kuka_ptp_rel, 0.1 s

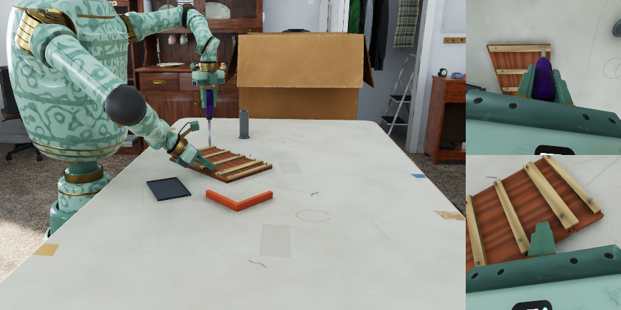R joints 68 25 -116 108 8 -69 -64, 445 -11 24, 69 41 -60, 51 -86 0, 0. L joints 117 53 -124 125 113 -81 37, 393 239 179, 0 0 -100, 81 58 -1, 27. Torso joints 322. Base. Camera 684 -1241 458, -13 94 -30, 99 13 -1

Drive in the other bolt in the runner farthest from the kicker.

L: GRIP(0.0)
